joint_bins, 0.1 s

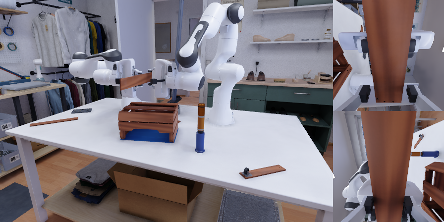R joints -58 87 92 144 17 4 -193, 489 0 330, 0 100 -1, 0 -1 -100, 49. L joints 23 -7 -2 151 109 80 -57, 420 26 328, 0 -100 4, 0 4 100, 62. Camera 1372 523 468, -88 -38 -29, -39 92 -1

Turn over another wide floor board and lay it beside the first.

128 128 128 128 128 128 128 123 128 128 128 128 128 128 128 196
